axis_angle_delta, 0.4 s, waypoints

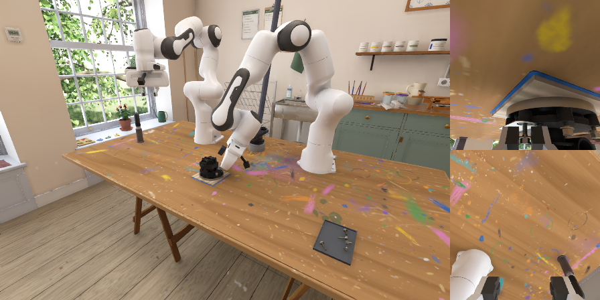R 432 -397 1111, 0 0 -100, 58 -82 0, 47. L 374 5 804, 21 -47 -85, 90 44 -2, 11. Camera 1137 532 1252, -77 -52 -37, -56 83 0

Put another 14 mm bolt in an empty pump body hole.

left position: 0.0 0.1 -0.2; rotation: 0.59 0.75 -0.28 0.1; gripper: 2.6
